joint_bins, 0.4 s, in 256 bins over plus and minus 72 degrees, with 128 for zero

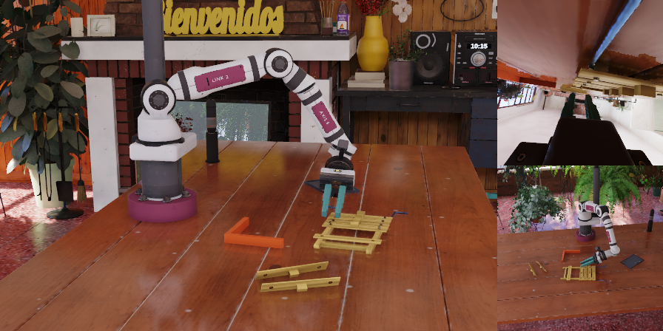R joints -20 70 79 -89 96 -62, 425 -63 42, -3 -91 -40, 100 -1 -6, 18. Camera 556 -1611 514, -20 95 -23, 98 20 -1

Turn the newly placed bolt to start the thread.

142 96 164 152 63 111 64
